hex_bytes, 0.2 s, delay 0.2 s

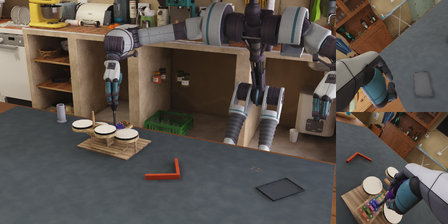R -234 583 1634, -1 100 -6, -11 -6 -99, 24, tips 22 37 152, 33 80 154, 9 82 154. L 518 511 1224, 0 100 0, 59 0 81, 0, tips 24 -44 134, 27 -72 135, 9 -54 93. Base. Camera 1547, 0 37 93, 100 0 0

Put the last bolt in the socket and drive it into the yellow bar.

8058127F5800800800EB7800800800800800800800800800800800800800800800FFF800800800800800800800800800800800800
